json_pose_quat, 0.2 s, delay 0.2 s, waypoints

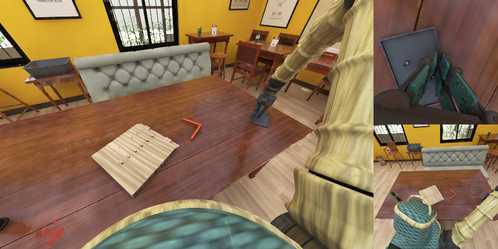R 668 -599 27, -6 17 -98, 94 33 0, 10. Base. Camera 131 -17 550, 71 -14 -69, -20 -98 0
{"arm": {"position": [0.668, -0.599, 0.027], "rotation": [0.072, -0.577, -0.812, -0.051], "gripper": 0.010}, "base": [0.000, 0.000, 0.000]}

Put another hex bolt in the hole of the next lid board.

{"arm": {"position": [0.668, -0.599, 0.023], "rotation": [0.073, -0.583, -0.807, -0.053]}}
